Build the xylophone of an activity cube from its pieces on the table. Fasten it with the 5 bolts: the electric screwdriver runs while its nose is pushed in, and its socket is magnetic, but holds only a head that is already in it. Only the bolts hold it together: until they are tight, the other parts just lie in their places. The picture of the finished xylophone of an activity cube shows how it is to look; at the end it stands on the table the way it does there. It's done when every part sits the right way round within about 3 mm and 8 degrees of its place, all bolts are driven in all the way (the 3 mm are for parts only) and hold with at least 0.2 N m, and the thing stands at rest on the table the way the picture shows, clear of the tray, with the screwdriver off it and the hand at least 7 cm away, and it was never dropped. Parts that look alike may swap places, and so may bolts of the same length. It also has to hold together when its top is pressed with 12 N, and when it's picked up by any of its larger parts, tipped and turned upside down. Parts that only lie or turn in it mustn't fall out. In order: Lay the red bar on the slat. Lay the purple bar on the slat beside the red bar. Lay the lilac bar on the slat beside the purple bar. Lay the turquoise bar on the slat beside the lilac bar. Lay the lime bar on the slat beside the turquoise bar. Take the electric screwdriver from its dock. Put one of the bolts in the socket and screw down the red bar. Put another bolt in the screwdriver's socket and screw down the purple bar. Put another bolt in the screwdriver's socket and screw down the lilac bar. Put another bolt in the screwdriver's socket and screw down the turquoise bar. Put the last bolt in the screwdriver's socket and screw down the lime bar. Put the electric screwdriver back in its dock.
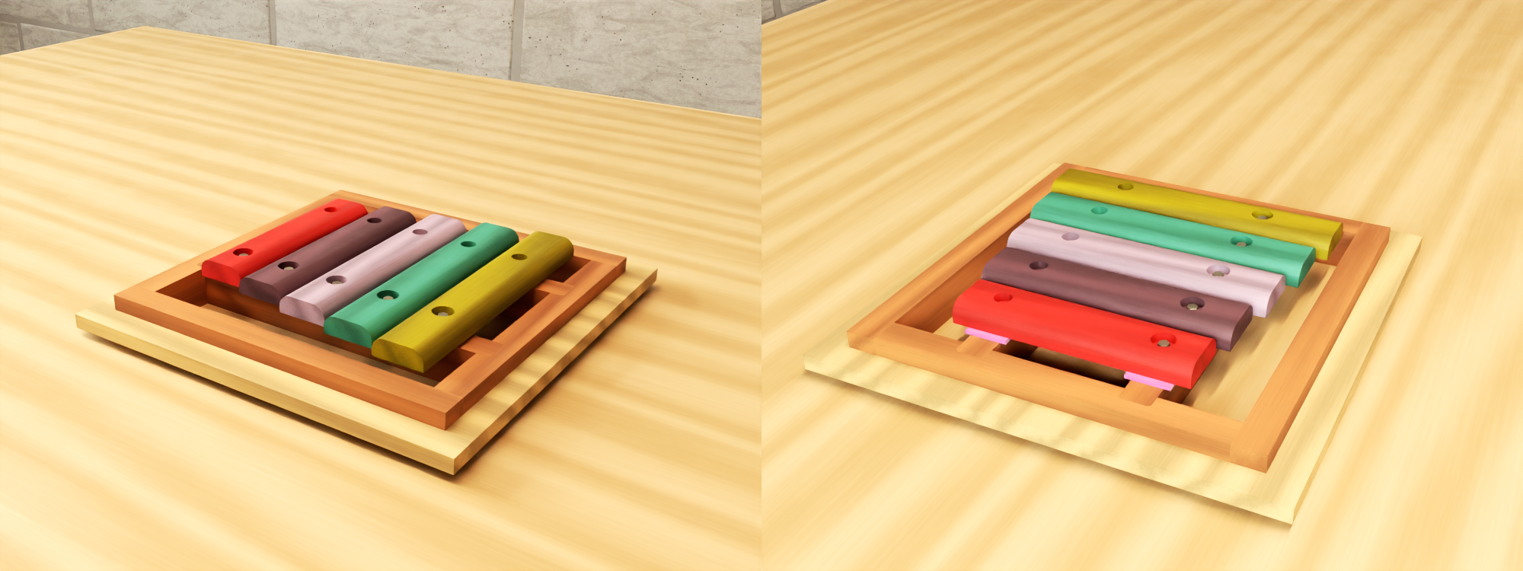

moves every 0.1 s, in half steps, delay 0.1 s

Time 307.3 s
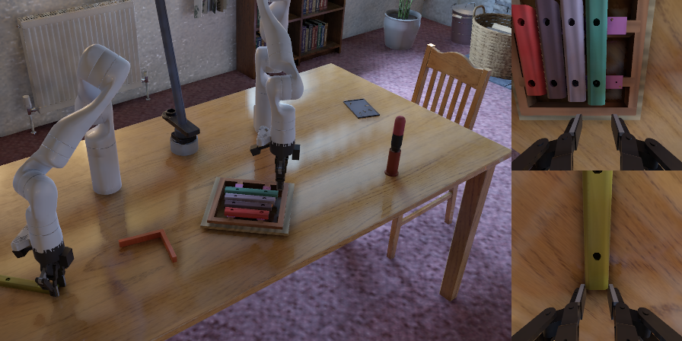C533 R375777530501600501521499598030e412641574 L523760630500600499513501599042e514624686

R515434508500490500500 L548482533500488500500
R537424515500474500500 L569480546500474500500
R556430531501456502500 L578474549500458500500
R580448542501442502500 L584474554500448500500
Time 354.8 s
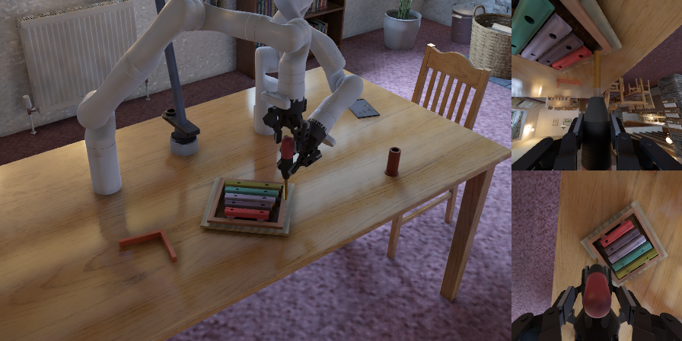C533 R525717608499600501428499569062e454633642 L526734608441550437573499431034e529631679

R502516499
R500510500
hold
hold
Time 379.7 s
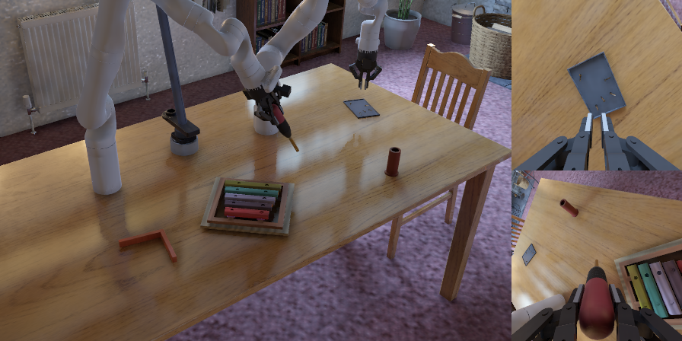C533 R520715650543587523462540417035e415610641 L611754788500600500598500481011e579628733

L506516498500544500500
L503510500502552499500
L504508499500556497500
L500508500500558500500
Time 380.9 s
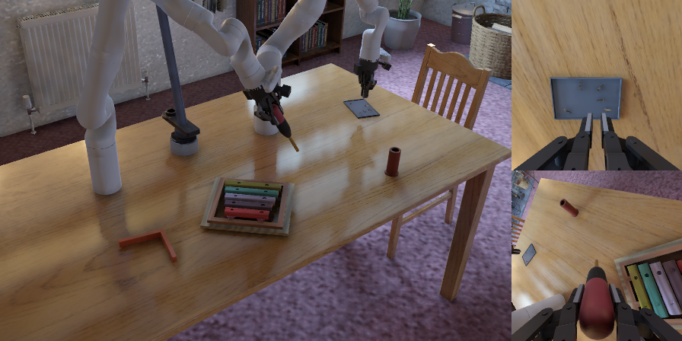C533 R520715650543587523462540417035e415610641 L612761787500600501518500402011e575624748

L502508499500558500500
L500506500500558500500
L500508500500560500500
L500508500500560500500e497500518
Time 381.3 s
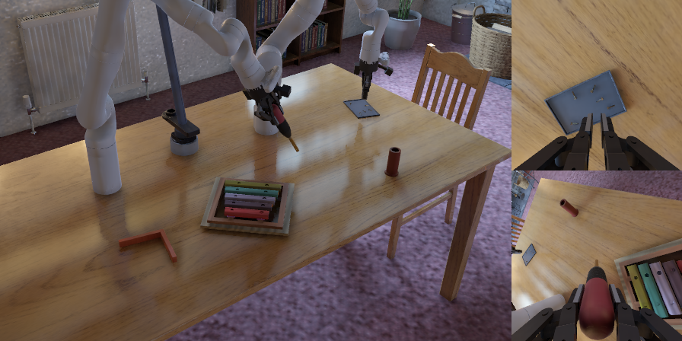C533 R520715650543587523462540417035e415610641 L612763786500600501480501402011e574623752

L501508502499558498500
L501508502500558500500
L500508500500558500500
L502508499500554500500
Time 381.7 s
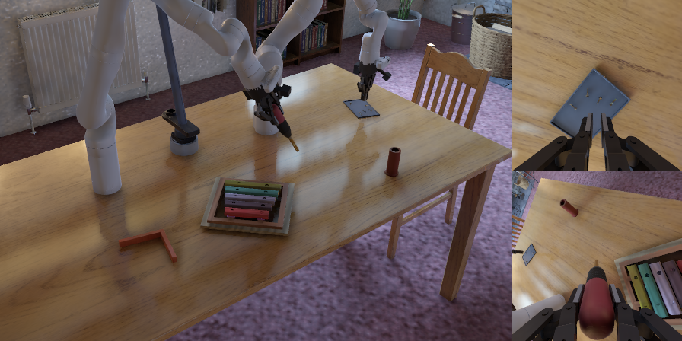C533 R520715650543587523462540417035e415610641 L612765786501600501435501424011e573623758

L498508501500546500500
L499512498500534500500
L498520501500520500500
L498522501500510500500
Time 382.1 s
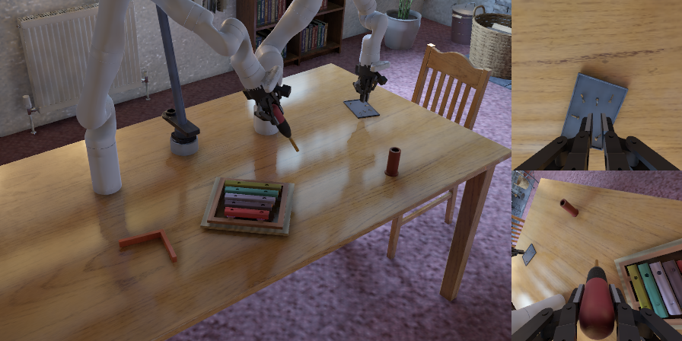C533 R520715650543587523462540417035e415610641 L612766786501600501416501446011e573623761

L500518500
L502508499
L500502500
hold
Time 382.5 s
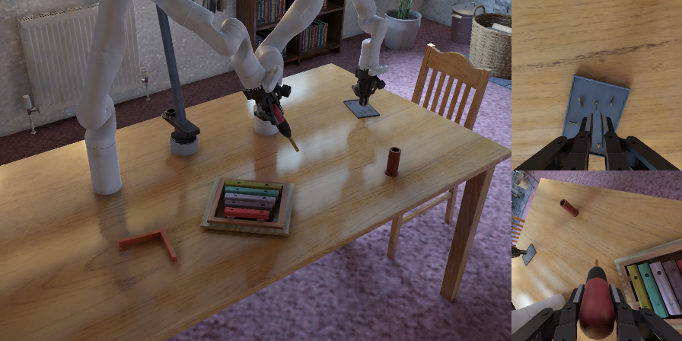C533 R520715650543587523462540417035e415610641 L612770787501600501414501449011e575625763

L500500500
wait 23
L500502500
L500512500500502500500
L499520498
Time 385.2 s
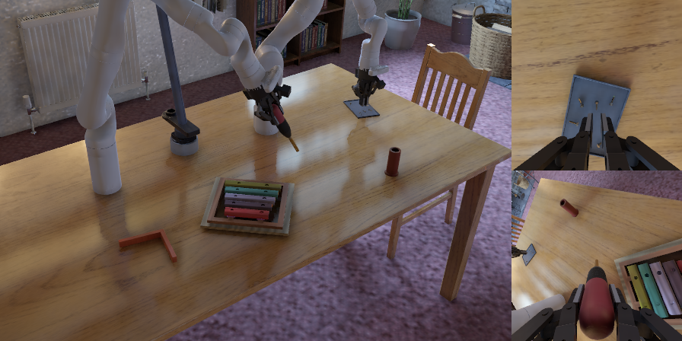C533 R520715650543587523462540417035e415610641 L612770787501600501414501449011e575625763

L499524498500502500500
L503520500
L502518499
L502514499
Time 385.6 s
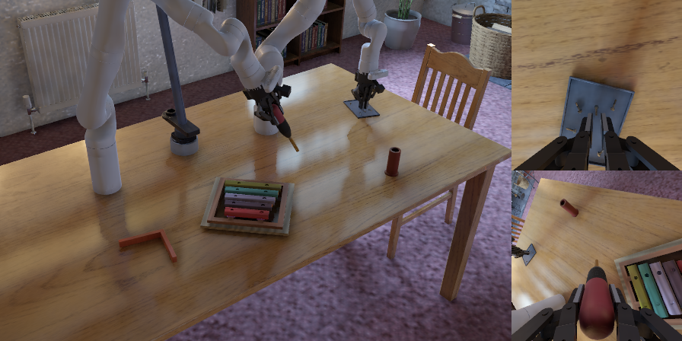C533 R520715650543587523462540417035e415610641 L612775786501600501413501450011e578628764

L500510500
L500508503
hold
L500506500
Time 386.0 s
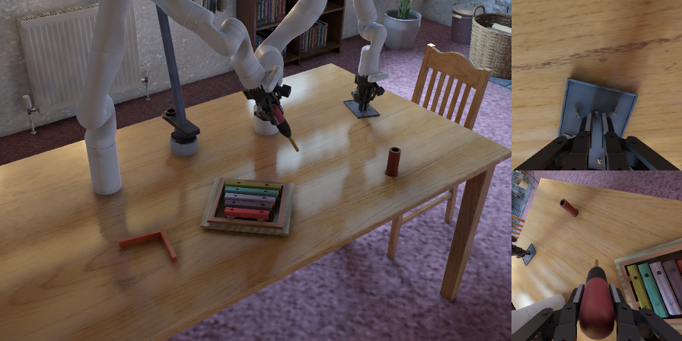C533 R520715650543587523462540417035e415610641 L612777786501600500413501451011e579629765

L500506500500500500494
L500506500500502500494
L500506500500500500494
L500506500500500500490
hold
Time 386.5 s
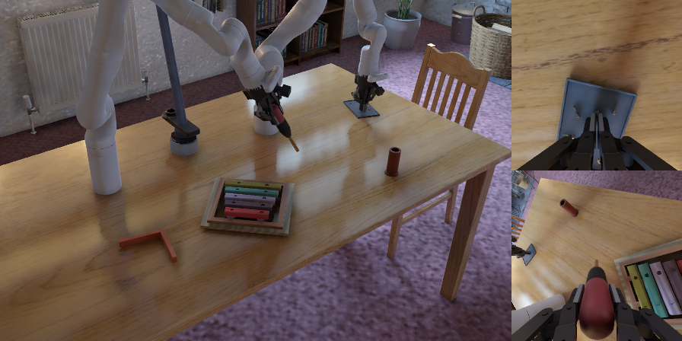C533 R520715650543587523462540417035e415610641 L612777786501600500413501451001e579629765

hold
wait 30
L500502500
L500490500
L500472500
